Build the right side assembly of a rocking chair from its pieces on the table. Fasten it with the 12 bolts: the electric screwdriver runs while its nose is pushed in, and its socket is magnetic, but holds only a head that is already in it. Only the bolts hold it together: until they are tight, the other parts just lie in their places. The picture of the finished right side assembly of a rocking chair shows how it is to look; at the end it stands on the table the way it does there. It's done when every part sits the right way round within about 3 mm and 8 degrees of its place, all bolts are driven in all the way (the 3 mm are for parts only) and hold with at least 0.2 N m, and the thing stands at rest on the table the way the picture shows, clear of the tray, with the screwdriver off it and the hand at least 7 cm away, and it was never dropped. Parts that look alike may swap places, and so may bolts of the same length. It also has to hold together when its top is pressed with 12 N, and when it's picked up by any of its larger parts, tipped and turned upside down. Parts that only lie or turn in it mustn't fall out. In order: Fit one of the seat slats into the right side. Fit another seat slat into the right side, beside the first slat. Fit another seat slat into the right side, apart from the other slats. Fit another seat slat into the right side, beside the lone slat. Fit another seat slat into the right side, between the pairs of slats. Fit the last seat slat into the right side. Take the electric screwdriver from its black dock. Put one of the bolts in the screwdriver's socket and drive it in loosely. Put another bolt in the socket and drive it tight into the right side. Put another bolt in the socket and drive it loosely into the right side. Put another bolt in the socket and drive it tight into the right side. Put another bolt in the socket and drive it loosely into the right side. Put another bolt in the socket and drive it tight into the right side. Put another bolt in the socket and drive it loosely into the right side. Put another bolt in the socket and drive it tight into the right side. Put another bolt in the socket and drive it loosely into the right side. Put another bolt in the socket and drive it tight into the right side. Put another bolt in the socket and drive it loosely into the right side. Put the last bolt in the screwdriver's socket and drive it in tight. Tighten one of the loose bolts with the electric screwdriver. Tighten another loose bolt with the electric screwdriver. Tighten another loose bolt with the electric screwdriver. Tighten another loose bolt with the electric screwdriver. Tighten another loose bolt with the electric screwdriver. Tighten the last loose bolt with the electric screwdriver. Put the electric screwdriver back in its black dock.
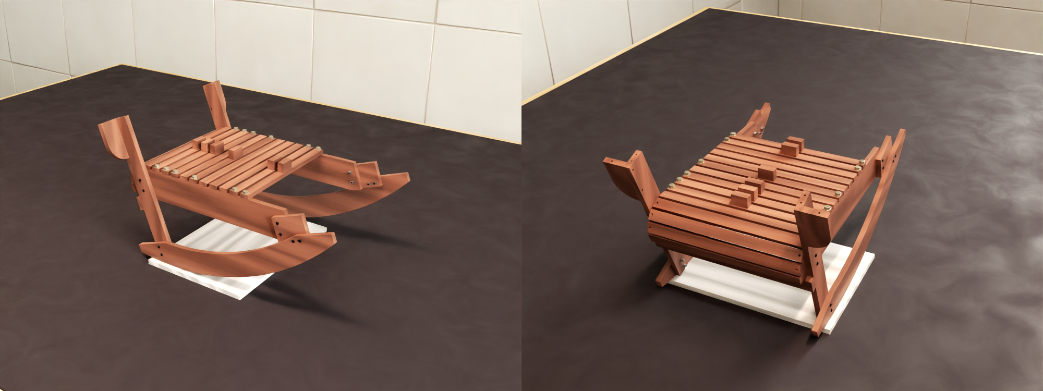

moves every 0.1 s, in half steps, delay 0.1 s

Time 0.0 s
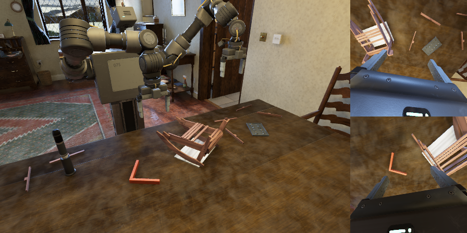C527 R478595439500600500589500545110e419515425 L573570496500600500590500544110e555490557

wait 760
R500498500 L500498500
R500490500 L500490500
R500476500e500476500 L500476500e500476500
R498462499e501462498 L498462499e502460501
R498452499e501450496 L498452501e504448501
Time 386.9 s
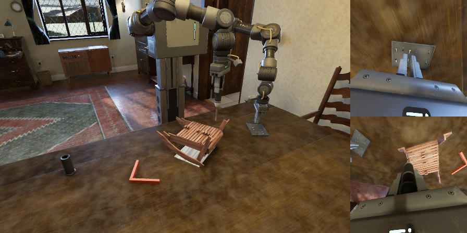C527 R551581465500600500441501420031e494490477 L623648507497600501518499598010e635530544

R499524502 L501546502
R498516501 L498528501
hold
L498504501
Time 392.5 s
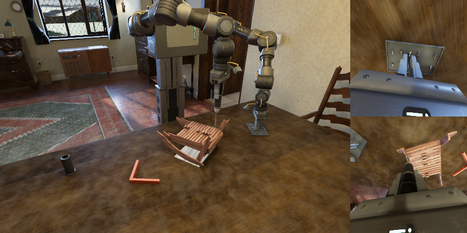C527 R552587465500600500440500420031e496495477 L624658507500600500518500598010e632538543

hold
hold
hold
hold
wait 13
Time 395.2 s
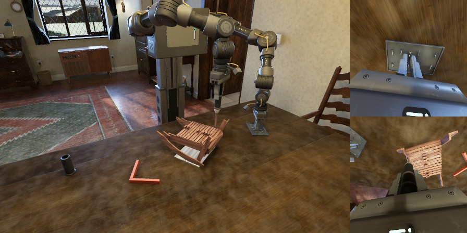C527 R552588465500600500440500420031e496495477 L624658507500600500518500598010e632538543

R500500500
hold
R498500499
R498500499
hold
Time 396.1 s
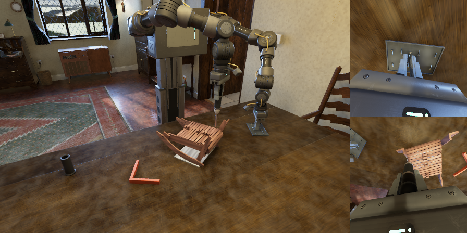C527 R552589465500600500440500420031e496496477 L624658507500600500518500598010e632538543

hold
hold
hold
hold
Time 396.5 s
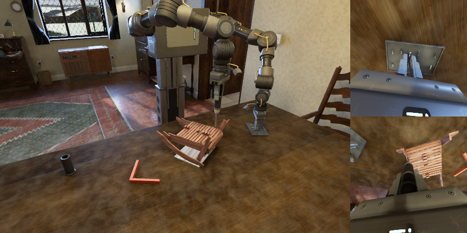C527 R552589465500600500440500420031e496496477 L624658507500600500518500598010e632538543

hold
hold
hold
R499498502
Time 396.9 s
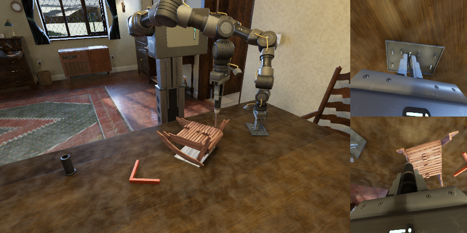C527 R552589465500600500440500420031e496496477 L624658507500600500518500598010e632538543

R499500502
R499502504
hold
R498500501
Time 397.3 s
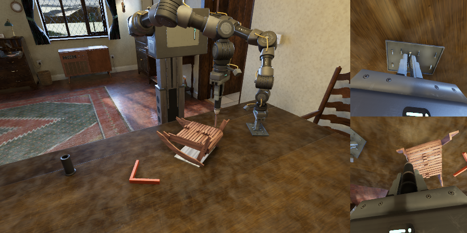C527 R552589465499600500440500420031e496496477 L624658507500600500518500598010e632538543

R498500499
hold
hold
hold
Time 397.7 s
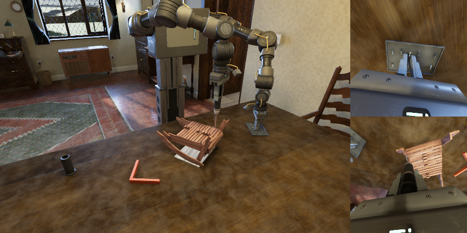C527 R551590465500600500440500420031e496496476 L624658507500600500518500598010e632538543

R500500500
hold
hold
R499500502
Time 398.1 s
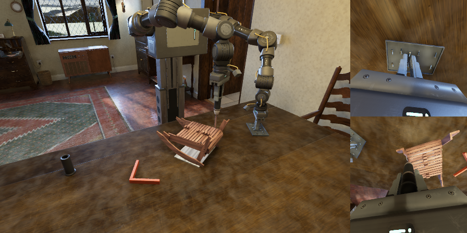C527 R551590465500600500440500420031e496497476 L624658507500600500518500598010e632538543

hold
hold
hold
hold
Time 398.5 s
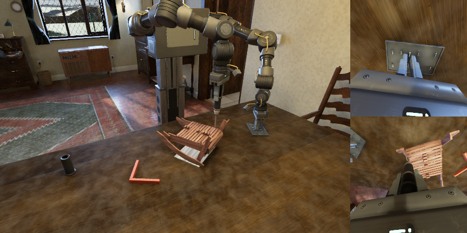C527 R551590465500600500440500420031e496496476 L624658507500600500518500598010e632538543

hold
hold
hold
hold
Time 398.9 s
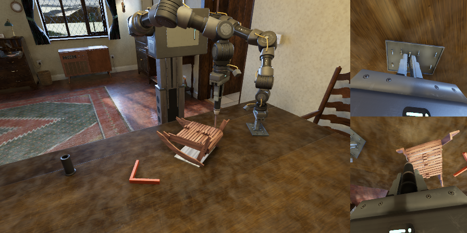C527 R551590465500600500440500420031e496496476 L624658507500600500518500598010e632538543

hold
hold
hold
hold
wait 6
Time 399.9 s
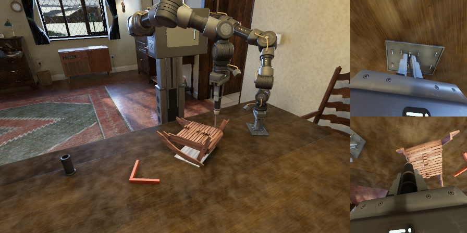C527 R551590465500600500440500420031e496496476 L624658507500600500518500598010e632538543

hold
hold
hold
hold
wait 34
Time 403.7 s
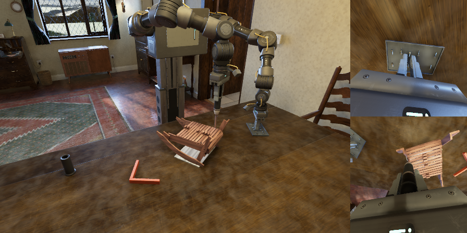C527 R551590465500600500440500420031e496496476 L624658507500600500518500598010e632538543

hold
hold
hold
hold
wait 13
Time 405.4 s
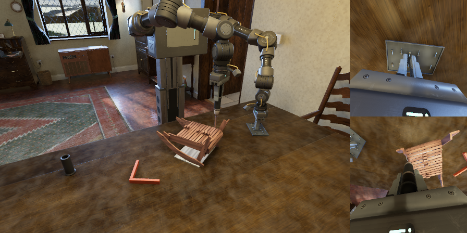C527 R551590465500600500440500420031e496496476 L624658507500600500518500598010e632538543

R502500501
hold
hold
R502500501
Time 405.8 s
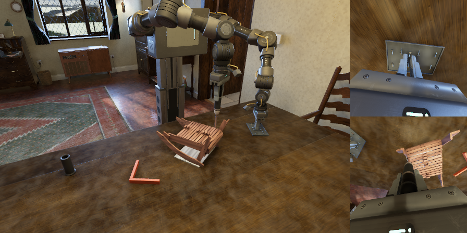C527 R552590465499600500440500420031e496497477 L624658507500600500518500598010e632538543

R503500503
hold
hold
R500500500
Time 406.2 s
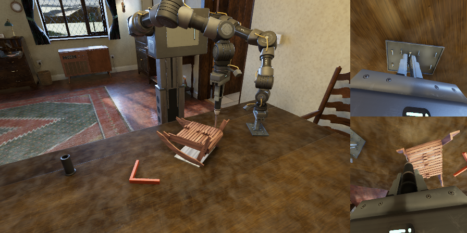C527 R552590465499600500440499420031e497497477 L624658507500600500518500598010e632538543

R498500499
R496500499
hold
hold
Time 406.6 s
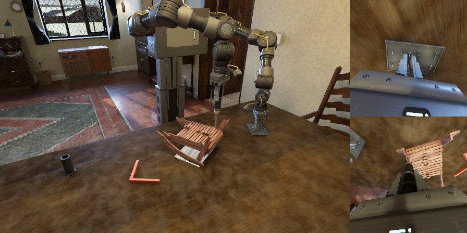C527 R552590465499600500440500420031e496497477 L624658507500600500518500598010e632538543

hold
hold
hold
hold
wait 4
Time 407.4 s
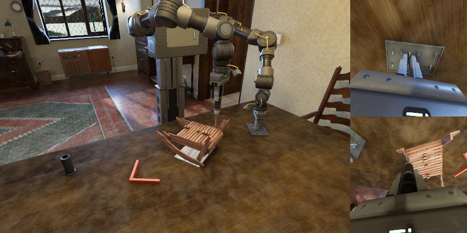C527 R552590465500600500440500420031e496497476 L624658507500600500518500598010e632538543

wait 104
L500502500
R500502500 L502504501
R500504500 L502508501
R500506500 L502508501
R500508500 L500508500
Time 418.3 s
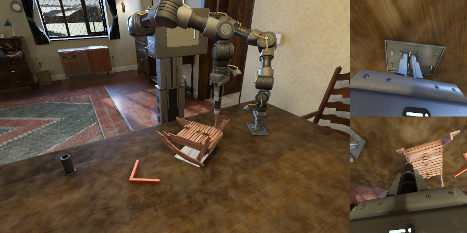C527 R552590465500600500440500420031e496497477 L624659507500600500517500598010e632539543

L500506500
R500506500 L500506500
L501506498
R500506500
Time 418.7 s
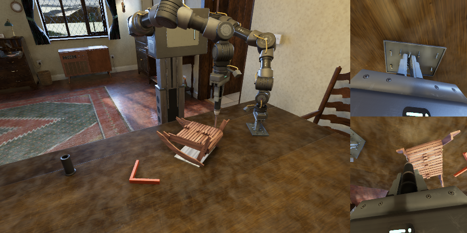C527 R552591465500600500440500420031e496497477 L625660507500600500518500598010e631540543

L498504499
L500504500500500500491
R500506500
hold
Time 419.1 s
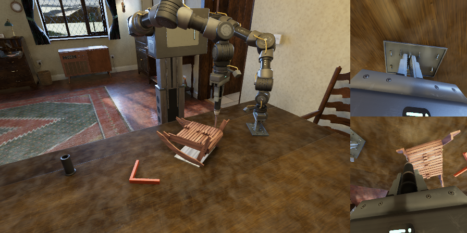C527 R552591465500600500440500420031e496497477 L624661507500600500518500598008e631541543

R501506498 L501502498
hold
hold
R500506500
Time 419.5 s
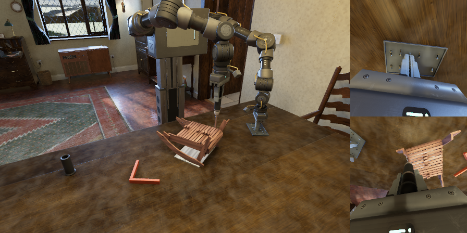C527 R552591465499600500440500420031e496497477 L625661507500600500518500598002e631541543

hold
hold
L500500500
L500496500
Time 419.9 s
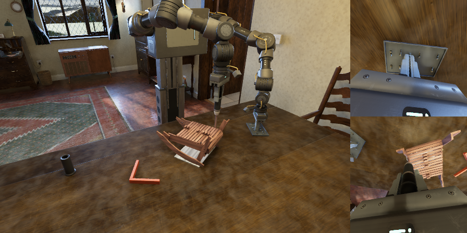C527 R552591465500600500440500420031e496497477 L625661507500600500518500598002e631541543

L500490500
L501484498
L501486498
R498506499 L501492498
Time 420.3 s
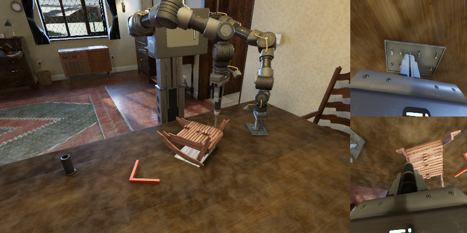C527 R552591465499600500440500420031e496497477 L625659507500600499518501598002e632539543

hold
R500506500 L500500500
R500506500
hold
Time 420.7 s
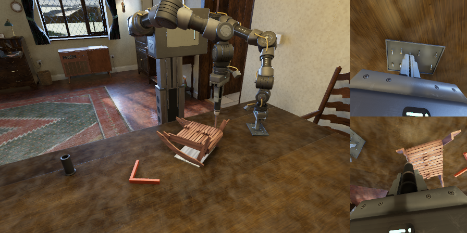C527 R552591465500600500440500420031e496498476 L625658507500600500518500598002e632538543

R500506500
hold
hold
hold
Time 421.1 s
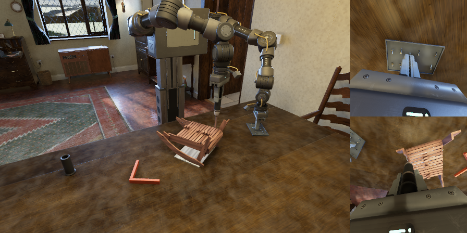C527 R552591465500600500440500420031e496498476 L625658507500600500518500598002e632538543

hold
R500506500
hold
hold
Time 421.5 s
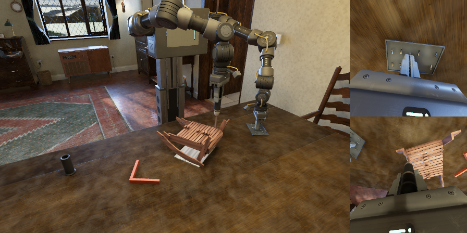C527 R552592465500600500440500420031e496498476 L625658507500600500518500598002e632538543

hold
hold
R500506500
hold
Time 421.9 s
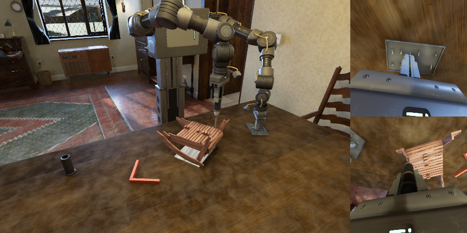C527 R552592465499600500440500420031e496498476 L625658507500600500518500598002e632538543

R498506499
hold
hold
R500506500
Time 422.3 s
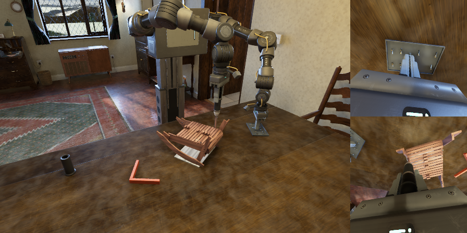C527 R552592465500600500441500419031e496498476 L625658507500600500518500598002e632538543

hold
hold
hold
hold
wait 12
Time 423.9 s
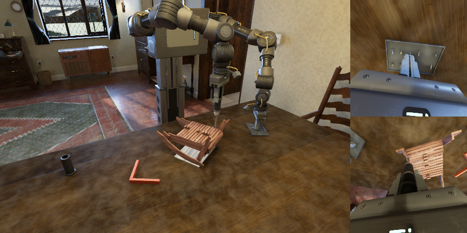C527 R552592465500600500440500420031e496498476 L625658507500600500518500598002e632538543

hold
hold
hold
hold
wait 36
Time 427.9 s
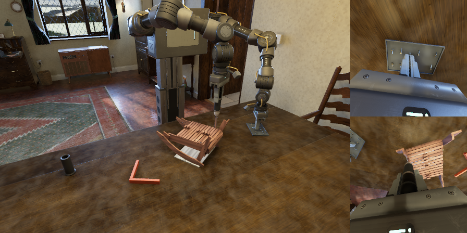C527 R552592465500600500440500420031e496498476 L625658507500600500518500598002e632538543

hold
hold
hold
hold
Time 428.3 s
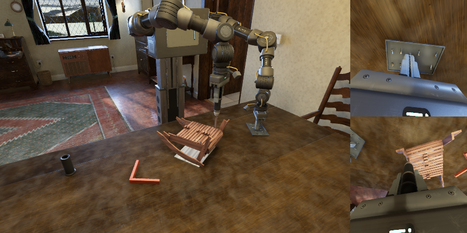C527 R552592465500600500440500420031e496498476 L625658507500600500518500598002e632538543

hold
hold
hold
hold
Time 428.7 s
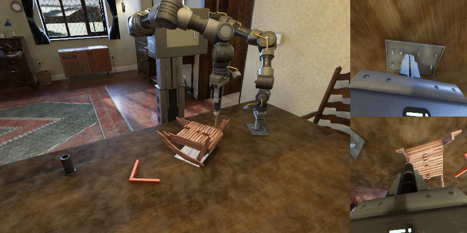C527 R552592465500600500440500420031e496498476 L625658507500600500518500598002e632538543

hold
hold
R500504500 L498492499
R500498500 L496478499501500502500
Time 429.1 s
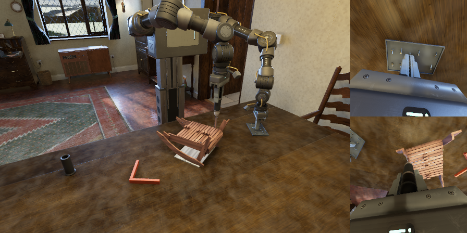C527 R552592465500600500440500420031e496498476 L625658507500600500518500598002e632538543

R492496498502500494500 L483462495506500510500
R475500493505500481500 L457448492512500524500
R462504487511500470500 L431438487517502534500
R454506485512500466500e376516446 L414430482520502541500
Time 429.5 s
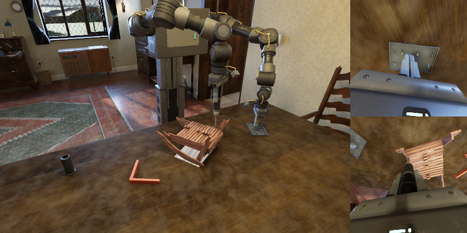C527 R550591465504600501441503420031e490498473 L621651507492600503518498598002e633533543

R454510485512500466500 L405424482522500546500
R456512486511500468500 L407422484524500548500
R458514486509500469500 L410426487524500548500
R458516488509500469500 L410424487523502550500
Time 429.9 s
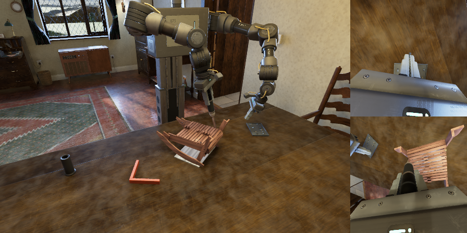C527 R540593462529595509444524421031e464502464 L603636503464591518520489597002e630528538

R465512490507500475500 L411424485521502550500
R481506495504500487500 L407418484521500550500
L411420483522500548500
R504494501 L419424486522500546500
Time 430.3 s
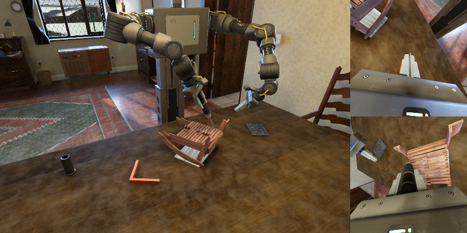C527 R533595460545588514450538422031e446510462 L584620500436570531526482595002e623528533

R501488502 L431434487520500541500
R496480499 L449450490513500529500e482508491
R490474497 L468468495508500517500
R487466496 L485484500504500509500
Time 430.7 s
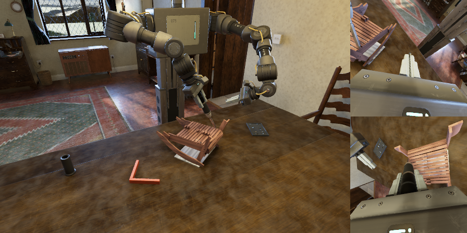C527 R534594460544589513449537422031e446508462 L570607497420547539531477592002e616530529

R484450498
R484424500499500502500e483444508 L502500501
R496412513498500506500
R517418542498500508500
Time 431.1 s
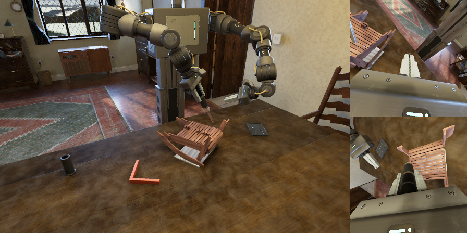C527 R530584459544589513449537422031e442502463 L569605497419543540532477592002e616530529

R541434570498500506500
R553446584498500506500
R555452586498500506500
R553454585498498506500
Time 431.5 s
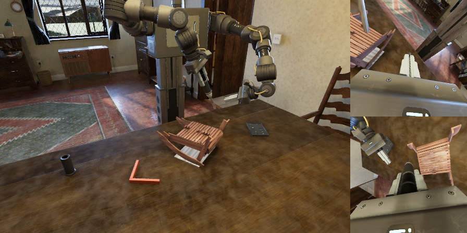C527 R535571468541591512447534422031e449491464 L568605497419543540532477592002e616530529

R550456582498498506500e571456520
R545462577500500506500
R538474565
R531494546499500502500
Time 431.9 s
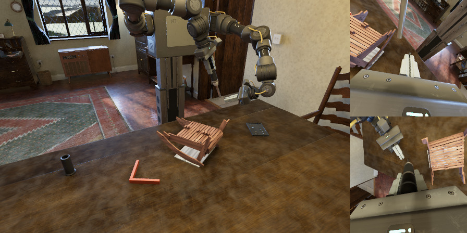C527 R547561487536593511446530421031e463482468 L569605497419543540532477592002e616530529

R522510527
R513518512
R507516504
R502508501
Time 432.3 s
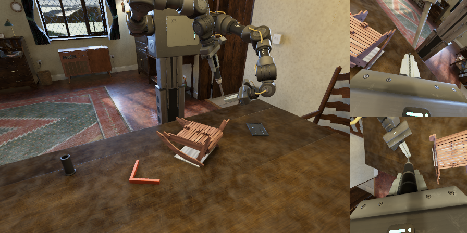C527 R552562494534593510446529421031e471482470 L569605497419543540532477592002e616530529

R499502502500500500500
hold
hold
hold
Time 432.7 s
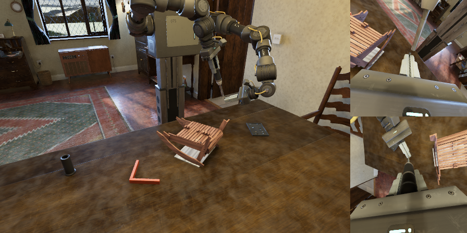C527 R553564494534593510445529421031e472483470 L569605497419543540532477592002e616530529

hold
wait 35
L498500501
L496500507504498501500
L495500511505498504500
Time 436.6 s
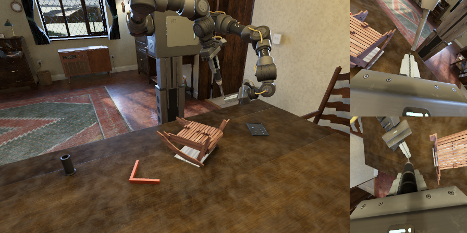C527 R553564494534593510445529421031e472483470 L569605497419543540532477592002e616530529

L495498511
L496494507
L497492503
L496492501
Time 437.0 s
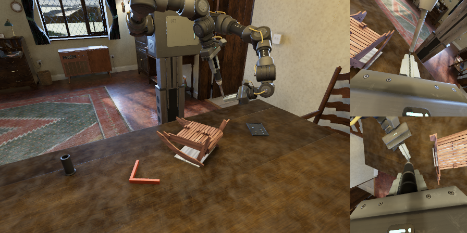C527 R553564494534593510445529421031e472483470 L568605499418541540532475591002e617531530

hold
L498496499
L498496499
L498496501498496499500
